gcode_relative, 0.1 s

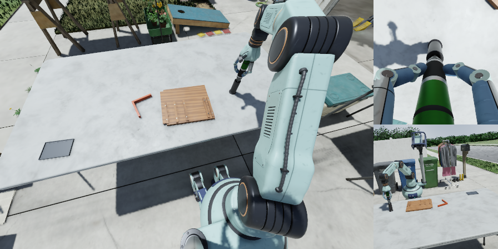R 549 -257 164, 0 1 -100, 100 -1 0, 28, tips 0 -24 146, 17 11 146, -19 11 146. Base. Head -14 62. Camera 42 194 650, 46 -11 -88, -24 -97 0

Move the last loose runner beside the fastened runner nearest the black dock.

G91 G1 X-0.4 Y0.4 Z19.8 A0.0 B0.0 C0.0 S12.7
